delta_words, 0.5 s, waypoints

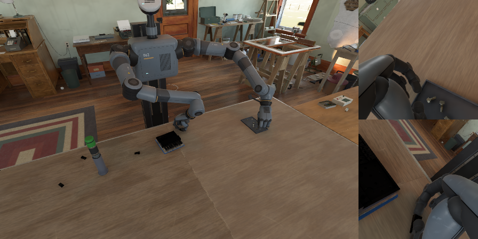R -2 720 849, 0 100 0, -78 0 62, 0, tips 17 34 107, 25 56 109, 6 45 64, -14 43 57. L 484 698 837, -1 100 0, 12 0 99, 5, tips 17 -31 108, 25 -61 109, 6 -44 75, -13 -40 67. Base. Camera 722, -1 60 80, 100 2 0

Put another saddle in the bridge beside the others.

R up 16 close 1t501506497i500494496m500500500r500500500 L right 0 close 1t500500500i500500500m500500500r500500500 B500500500
